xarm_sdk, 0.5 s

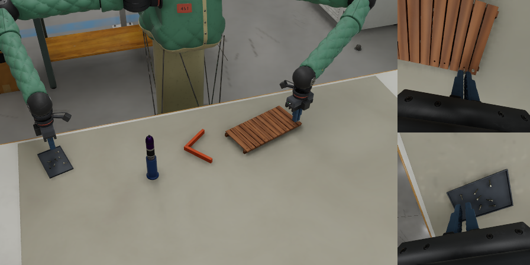R 541 -702 53, 0 1 -100, 99 12 0, 9. L 679 287 61, 0 0 -100, -30 95 0, 4. Base. Camera 1988 -552 1357, -70 22 -68, 30 96 1
right.set_servo_cartesian([540.9, -702.1, 53.1, -179.8, -0.5, 96.7])
right.set_gripper_position(71)
left.set_servo_cartesian([678.7, 287.2, 61.0, 179.8, -0.1, -162.4])
left.set_gripper_position(35)
base.move(0.0, 0.0, 0.0)

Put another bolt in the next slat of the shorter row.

right.set_servo_cartesian([539.8, -701.8, 41.3, -179.9, -0.1, 96.7])
right.set_gripper_position(74)
left.set_servo_cartesian([678.3, 287.2, 61.2, 179.9, 0.0, -162.6])
left.set_gripper_position(0)
base.move(0.0, -0.1, 0.0)
